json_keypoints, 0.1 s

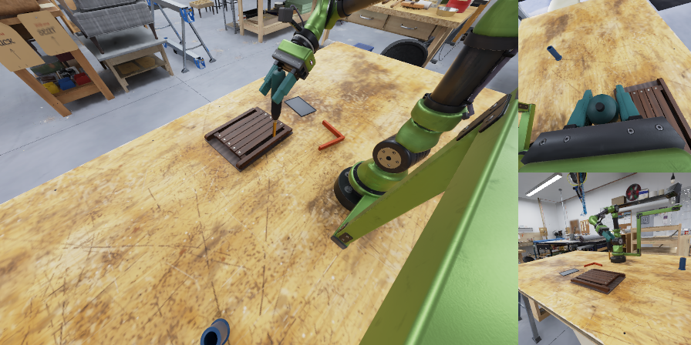R 327 125 279, 5 76 -64, 100 -6 -1, 41. Camera 32 450 536, 41 -40 -82, -69 -72 0
{"arm": {"points": [321.5, 33.1, 356.2, 296.4, 126.6, 279.0, 357.6, 122.7, 278.7]}}

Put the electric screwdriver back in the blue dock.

{"arm": {"points": [298.9, 78.2, 356.2, 270.6, 169.3, 278.9, 322.2, 170.5, 278.7]}}
